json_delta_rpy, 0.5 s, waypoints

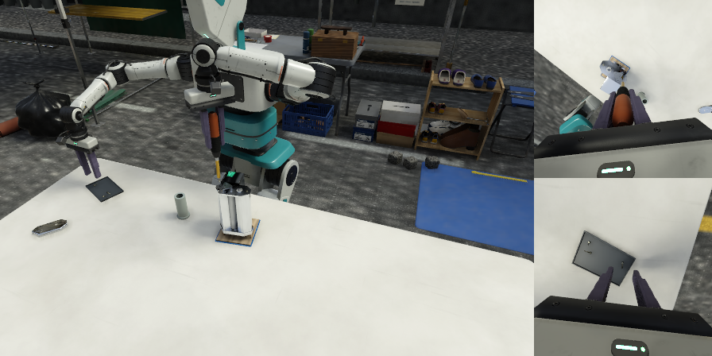R 481 -441 59, 0 1 -100, 13 -99 -1, 46. L 416 191 358, 1 0 -100, 88 -47 1, 29. Base. Camera 1114 838 887, -68 -45 -58, -54 84 -2

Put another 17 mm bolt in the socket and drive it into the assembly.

{"right": {"position": {"x": -0.6, "y": -1.2, "z": -17.2}, "rotation": {"roll": -0.5, "pitch": 0.1, "yaw": -1.0}}, "left": {"position": {"x": -0.2, "y": -0.1, "z": 0.2}, "rotation": {"roll": 0.0, "pitch": 0.1, "yaw": 0.0}, "grip": 0.15}, "base": {"forward": -0.2, "left": 0.0, "turn_left": 0.0}}
